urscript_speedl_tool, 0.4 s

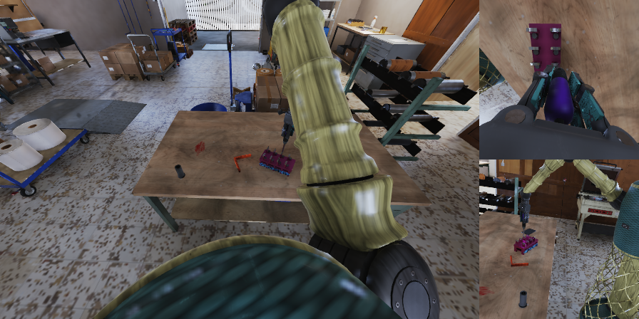R 290 598 775, -1 100 0, 70 0 72, 29. Base. Head -27 47. Camera 1618, 0 73 68, 100 0 0

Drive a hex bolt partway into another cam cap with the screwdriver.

speedl(in_tool([0.000, 0.000, 0.000, 0.00, 0.00, 0.00]), a=5)
rq_move(222)
set_base([0.000, 0.000, 0.000])
set_head([0.00, 0.00])
